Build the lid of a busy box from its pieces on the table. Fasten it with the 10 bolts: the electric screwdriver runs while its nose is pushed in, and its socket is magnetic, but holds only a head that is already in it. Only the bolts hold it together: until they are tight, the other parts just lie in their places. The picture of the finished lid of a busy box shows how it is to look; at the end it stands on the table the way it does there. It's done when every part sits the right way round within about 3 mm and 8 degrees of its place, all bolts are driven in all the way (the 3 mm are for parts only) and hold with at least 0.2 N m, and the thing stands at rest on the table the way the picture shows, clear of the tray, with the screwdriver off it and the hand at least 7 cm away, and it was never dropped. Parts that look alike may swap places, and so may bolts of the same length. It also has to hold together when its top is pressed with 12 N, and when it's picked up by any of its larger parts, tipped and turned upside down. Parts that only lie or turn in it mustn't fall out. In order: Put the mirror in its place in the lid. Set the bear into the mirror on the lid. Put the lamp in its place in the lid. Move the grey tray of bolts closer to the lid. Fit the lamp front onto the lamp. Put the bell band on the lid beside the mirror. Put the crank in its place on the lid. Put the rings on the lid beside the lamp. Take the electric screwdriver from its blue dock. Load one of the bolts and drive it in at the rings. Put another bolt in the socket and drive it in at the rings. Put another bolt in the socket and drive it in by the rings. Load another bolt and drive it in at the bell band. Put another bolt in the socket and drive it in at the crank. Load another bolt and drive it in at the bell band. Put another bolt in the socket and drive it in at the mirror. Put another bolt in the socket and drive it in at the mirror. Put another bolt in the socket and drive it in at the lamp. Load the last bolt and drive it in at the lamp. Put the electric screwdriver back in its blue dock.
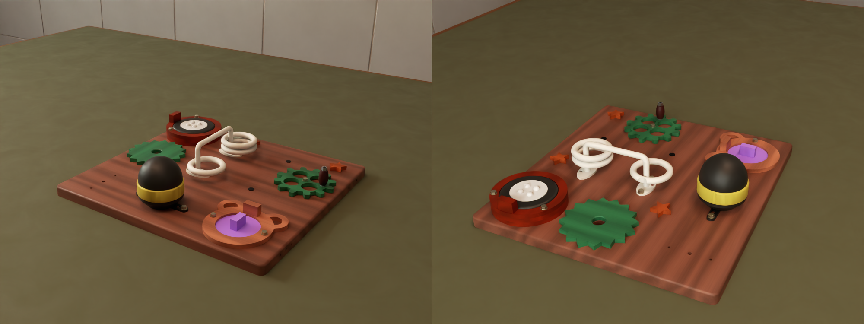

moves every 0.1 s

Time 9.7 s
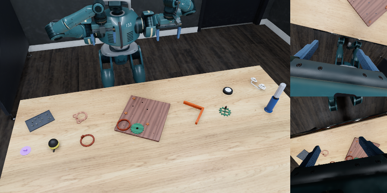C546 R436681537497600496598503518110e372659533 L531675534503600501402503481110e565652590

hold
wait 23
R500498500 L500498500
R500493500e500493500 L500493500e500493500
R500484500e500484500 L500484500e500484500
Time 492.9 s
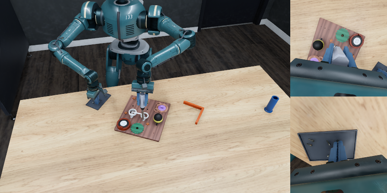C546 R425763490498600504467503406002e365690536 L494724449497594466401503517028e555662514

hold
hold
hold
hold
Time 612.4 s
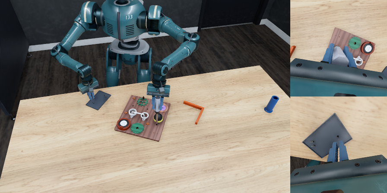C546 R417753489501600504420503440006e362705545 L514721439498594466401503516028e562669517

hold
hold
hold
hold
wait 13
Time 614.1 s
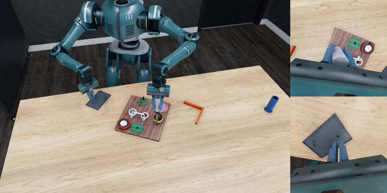C546 R417753489501600504420503440006e362705545 L514721439498594466401503516028e562669517

hold
hold
hold
hold
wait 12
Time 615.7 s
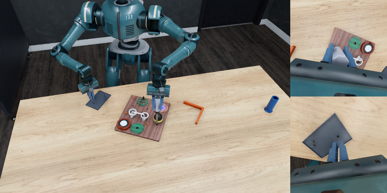C546 R417753489501600504420503440006e362705545 L514721439498594466401503516028e562669517

hold
hold
hold
hold
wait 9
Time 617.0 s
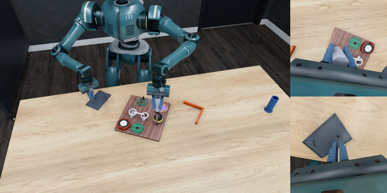C546 R417753489501600504420503440006e362705545 L514721439498594466401503516028e562669517

hold
hold
hold
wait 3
R500503500 L500499501
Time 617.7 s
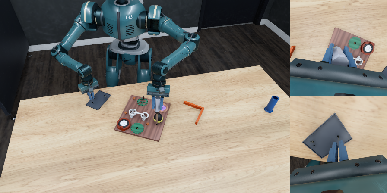C546 R417753489501600504420503440006e362705545 L514721439498594466401503516028e562669517

R500506500 L499499502
R499510501501500500500 L500499503
R499513501 L500500504
R499514500500499500500 L501502504
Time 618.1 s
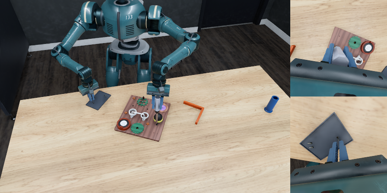C546 R417757490501600505420504440006e362706546 L514721440498594466401503516028e562669518

R500514500e503508503 L501504503
R500512500 L500505501
R500508500 L500506500
R500505500 L500506500
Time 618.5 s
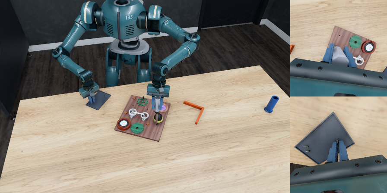C546 R417762490501600505421504439006e363709547 L514724441497594466401503516028e563670518

R500503500500500500497 L500505500
R500502500 L500507500
hold
L500506500
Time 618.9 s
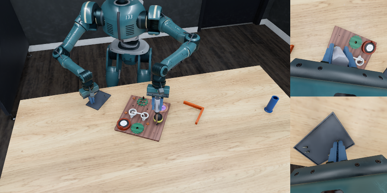C546 R417763489501600505421504439002e363709547 L514724441498594466401504516028e563670518

hold
R501501501500500500497
hold
hold
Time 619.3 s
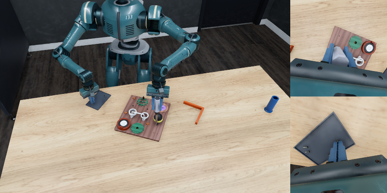C546 R417763490501600504421503439002e363709547 L514724441497594465401503516028e563670518

hold
hold
hold
hold
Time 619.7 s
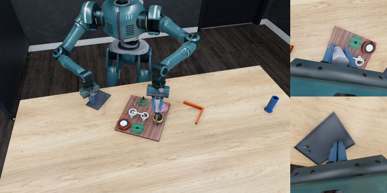C546 R417763490501600504421503439002e363709547 L513724441497594466401503517028e563670518

hold
hold
hold
hold
